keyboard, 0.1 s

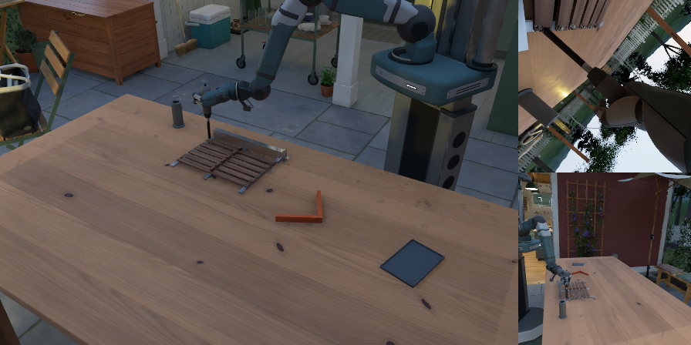R -235 707 1562, -76 7 65, -65 7 -76, 0, tips 35 64 102, 20 38 67, 5 36 68. Base. Camera 880, -1 55 83, 100 1 0

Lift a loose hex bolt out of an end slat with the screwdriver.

-
